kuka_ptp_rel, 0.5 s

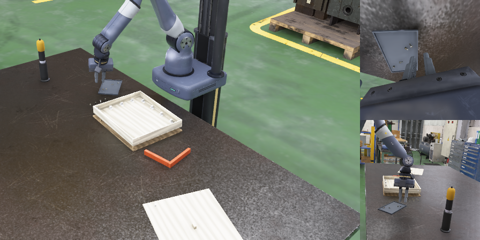R joints 13 38 98 -23 47 -59, 444 -151 54, -8 -28 -96, 89 -46 6, 20. Torso joints 430. Base. Camera 1512 1478 1062, -60 -60 -54, -73 68 5

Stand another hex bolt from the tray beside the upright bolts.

PTP_REL {A1 -13.53, A2 3.63, A3 10.43, A4 -36.06, A5 4.77, A6 22.02}
